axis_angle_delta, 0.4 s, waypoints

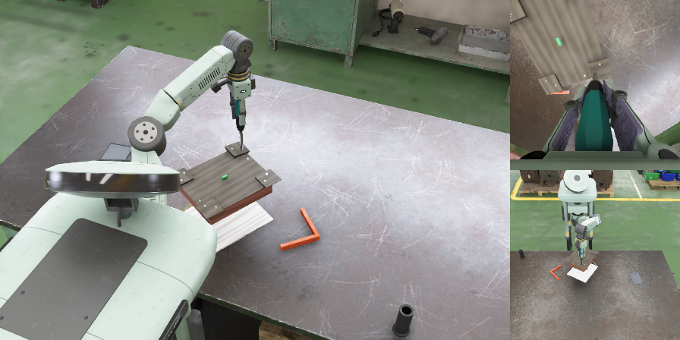R 810 42 335, -1 -1 -100, 75 66 -1, 27. Base. Camera -470 -560 1448, 67 29 -69, 39 -92 -1

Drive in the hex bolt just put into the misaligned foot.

position: -0.1 -0.2 0.0; rotation: 0.00 0.00 -1.00 19.5; gripper: 0.0
